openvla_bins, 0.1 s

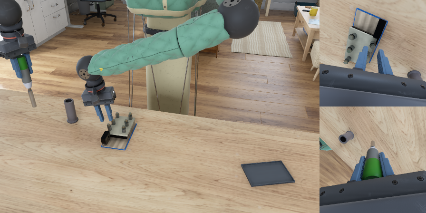R -473 -120 991, 1 83 55, -56 46 -69, 31. L -203 43 1075, 17 82 54, -98 10 16, 24. Base. Camera 721, 0 -83 -55

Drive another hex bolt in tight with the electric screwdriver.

128 128 128 128 128 128 0 129 131 130 128 128 128 55 128 128 128
